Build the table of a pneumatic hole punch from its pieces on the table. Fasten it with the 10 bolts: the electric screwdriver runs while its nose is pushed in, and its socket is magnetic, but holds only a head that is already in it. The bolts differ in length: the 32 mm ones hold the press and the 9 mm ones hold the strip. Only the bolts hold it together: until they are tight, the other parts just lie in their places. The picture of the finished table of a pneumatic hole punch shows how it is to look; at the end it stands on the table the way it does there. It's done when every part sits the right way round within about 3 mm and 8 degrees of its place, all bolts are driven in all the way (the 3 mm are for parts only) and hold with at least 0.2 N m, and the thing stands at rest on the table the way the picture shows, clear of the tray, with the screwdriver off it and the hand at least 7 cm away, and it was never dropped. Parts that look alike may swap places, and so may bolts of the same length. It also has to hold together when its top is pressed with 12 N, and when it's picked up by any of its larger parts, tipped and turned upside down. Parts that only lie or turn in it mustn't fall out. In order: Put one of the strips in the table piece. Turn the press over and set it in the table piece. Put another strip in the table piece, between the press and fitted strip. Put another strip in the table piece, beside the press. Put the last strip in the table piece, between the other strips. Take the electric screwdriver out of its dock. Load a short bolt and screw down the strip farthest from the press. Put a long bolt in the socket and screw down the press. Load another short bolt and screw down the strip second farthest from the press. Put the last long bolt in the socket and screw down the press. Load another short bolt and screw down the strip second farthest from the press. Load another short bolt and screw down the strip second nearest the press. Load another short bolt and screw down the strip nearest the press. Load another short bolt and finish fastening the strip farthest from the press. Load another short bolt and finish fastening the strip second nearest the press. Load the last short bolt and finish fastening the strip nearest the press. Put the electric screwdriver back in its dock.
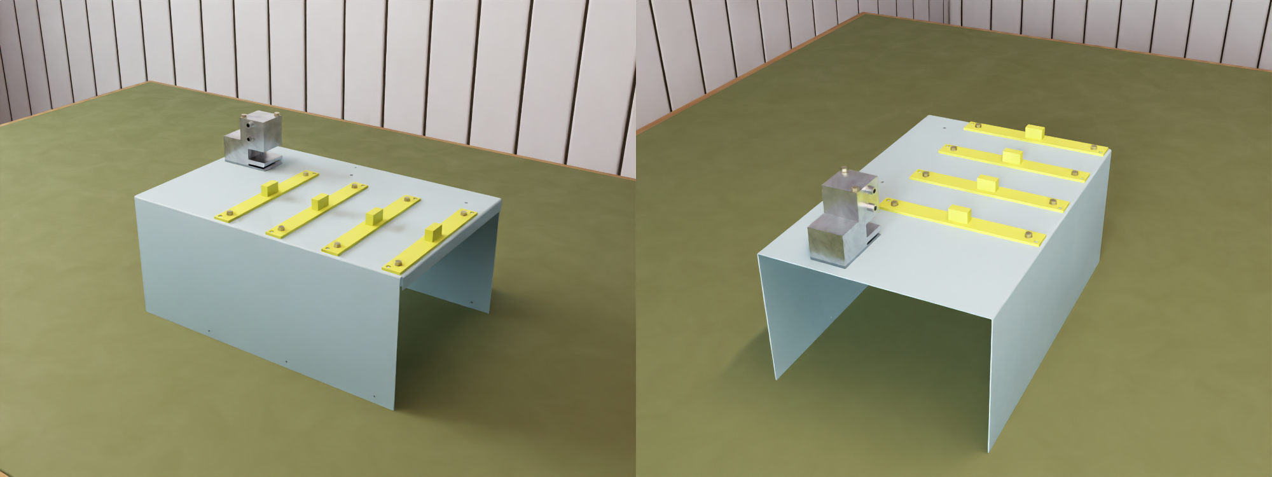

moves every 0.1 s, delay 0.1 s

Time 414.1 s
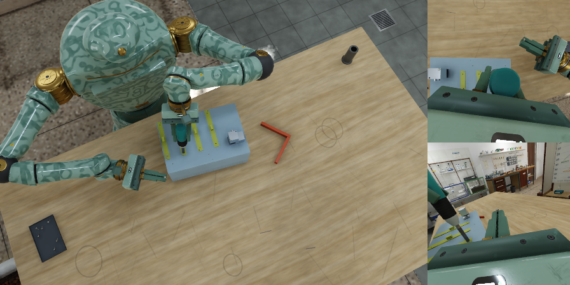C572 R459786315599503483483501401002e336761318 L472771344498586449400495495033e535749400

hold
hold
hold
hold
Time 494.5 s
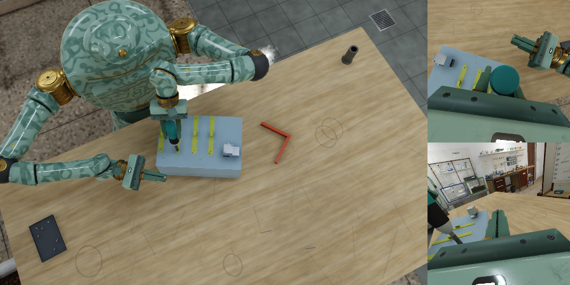C572 R458786315599503483483501401002e336762318 L465770346503583444400501496033e531743397

hold
hold
hold
hold
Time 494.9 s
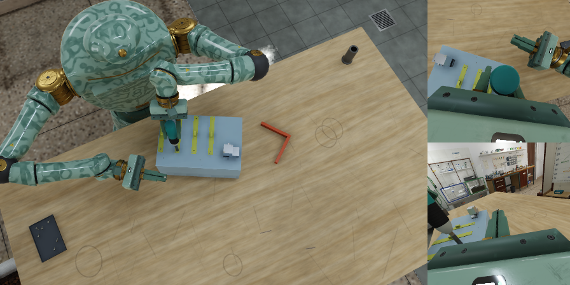C572 R458786315599503483483501401002e336761318 L465770346503582443400501496033e531743397

hold
hold
hold
hold
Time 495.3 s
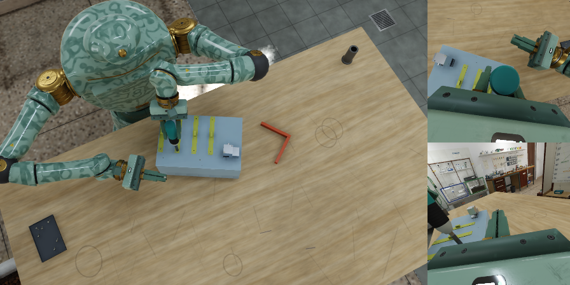C572 R458786315599503483483501401002e336761318 L465770346503583444400501496033e531743397

hold
hold
hold
hold
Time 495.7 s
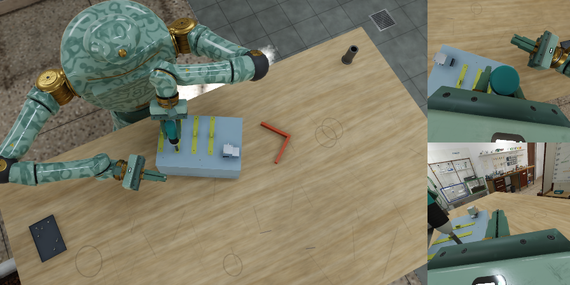C572 R458786315599503483483501401002e336762318 L465770346503583444400501496033e530743397

hold
hold
hold
hold
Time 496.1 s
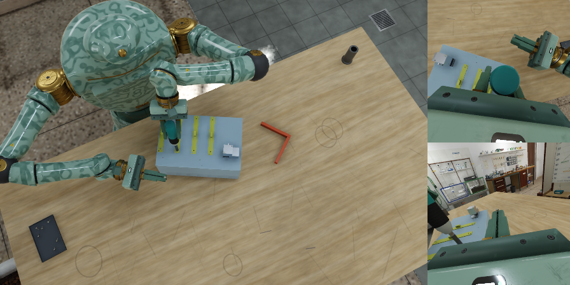C572 R458786315599503483483501401002e336761318 L465770346503583444400501496033e531743397

hold
hold
hold
hold
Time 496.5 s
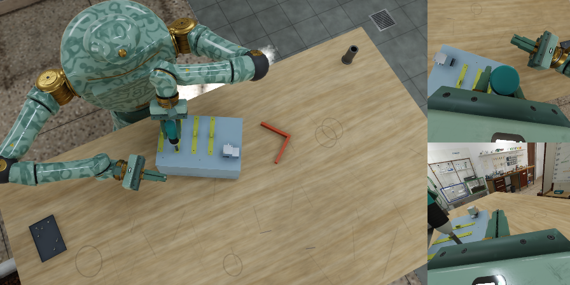C572 R458786315599503483483501401002e336762318 L465770346503583444400501496033e531743397

hold
hold
hold
hold
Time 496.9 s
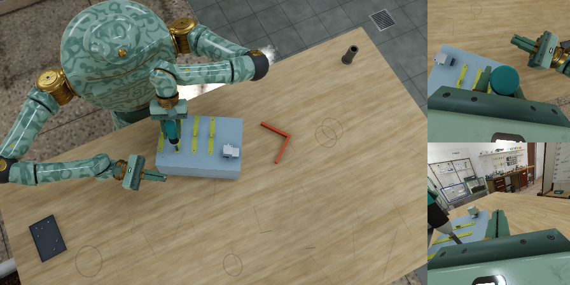C572 R458786315599503483483501401002e336761318 L465770346503583444400501496033e531743397

hold
hold
hold
hold
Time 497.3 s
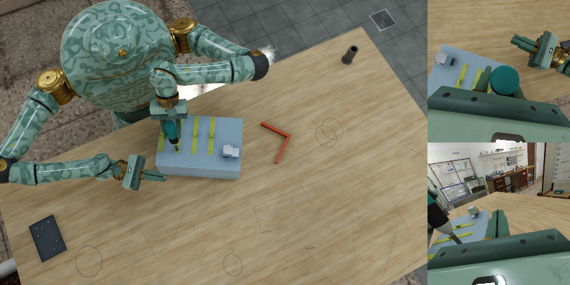C572 R458786315599503483483501401002e336761318 L465770346503583444400501496033e531743397

hold
hold
hold
hold
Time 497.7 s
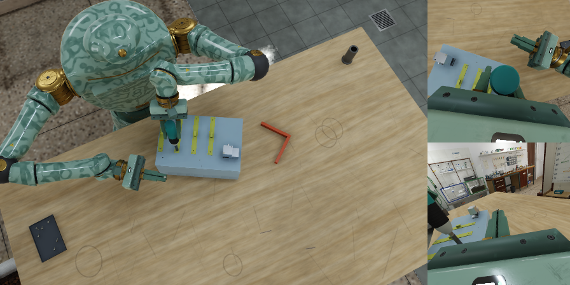C572 R458786315599503483483501401002e336761318 L465770346503583444400501496033e531743397

hold
hold
hold
hold
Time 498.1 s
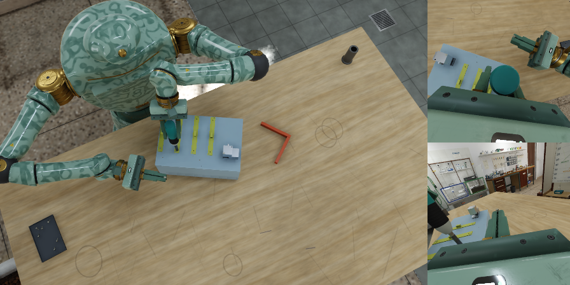C572 R458786315599503483483501401002e336761318 L465770346503583444400501496033e531743397

hold
L501500501501500499500
L501499502500500500500
L501499502499496501500
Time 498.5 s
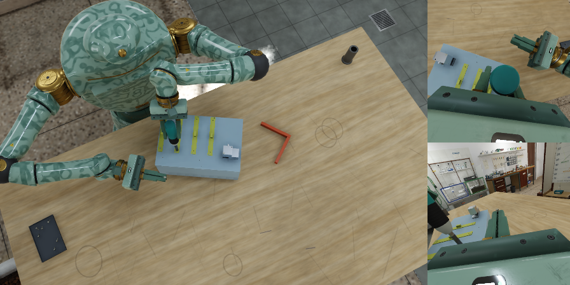C572 R458786315599503483483501401002e336761318 L465770346502582443400500496033e531743397

L500500502499483501500e488480498
L500500502500470500500
L499500502501465500500
L499499502500469500500
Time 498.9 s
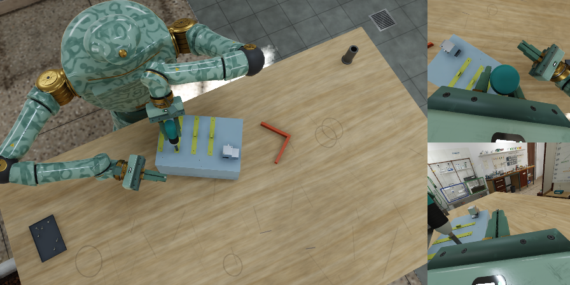C572 R459786315599503483483501401002e336762318 L465770346519582446406500466033e526734396

L499499502500483500500e481480498
hold
hold
hold
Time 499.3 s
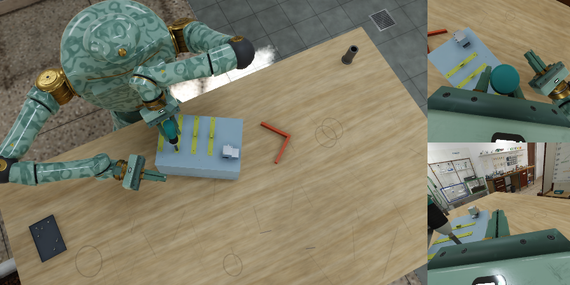C572 R459786315599503483483501401002e336761318 L465770347531581450415499447033e517724396

hold
hold
L499500501501500501500
hold
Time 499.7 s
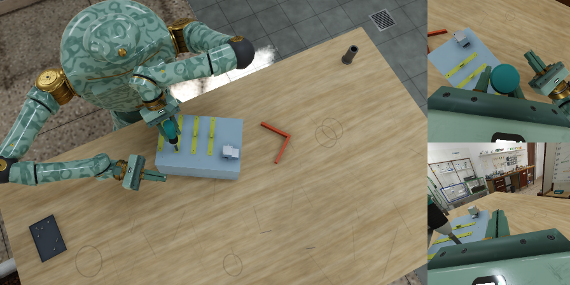C572 R459786315599503483483501401002e336761318 L465770347531581450415499447033e517724396

hold
hold
hold
hold
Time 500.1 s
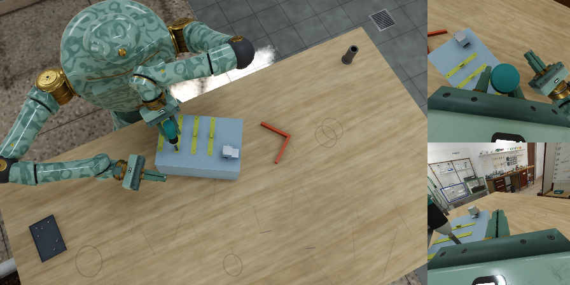C572 R459786315599503483483501401002e336761318 L465770347531581450415499447033e517724396

hold
hold
hold
hold
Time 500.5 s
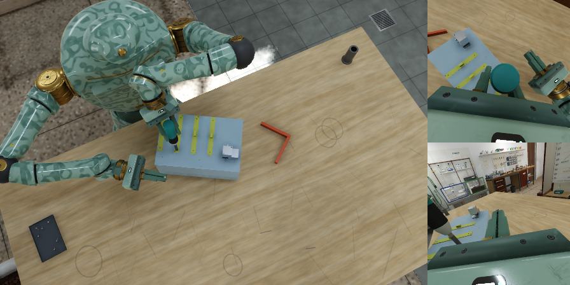C572 R459786315599503483483501401002e336761318 L465770347531581450415499447033e517724396

L499500501
hold
hold
hold
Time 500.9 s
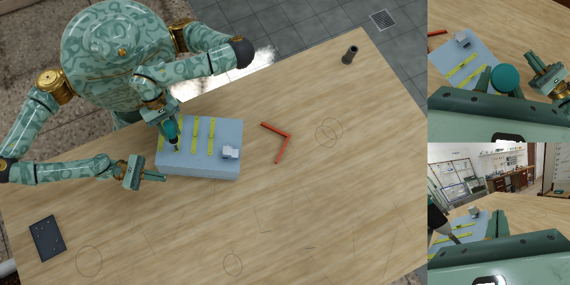C572 R459786315599503483483501401002e336761318 L465770347531581450415499447033e517724396

hold
hold
hold
hold
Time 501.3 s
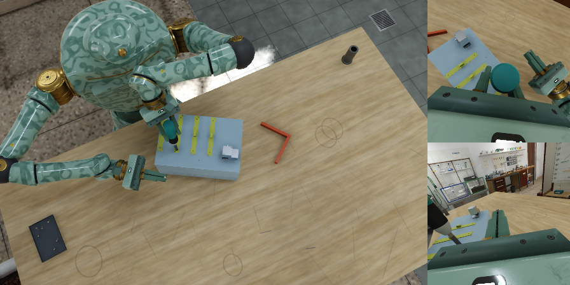C572 R459786315599503483483501401002e336761318 L465770347531581450415499447033e517724396

hold
hold
hold
hold
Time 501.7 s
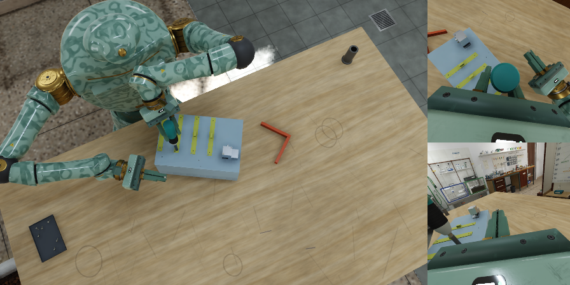C572 R459786315599503483483501401002e336761318 L465770347531581450415499447033e517724396

hold
hold
hold
hold
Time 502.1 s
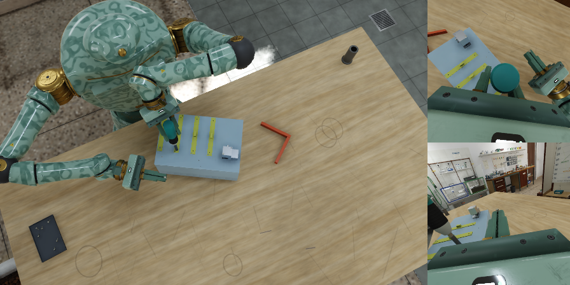C572 R458786315599503483483501401002e336761318 L465770347531581450415499447033e517724396

hold
hold
hold
hold
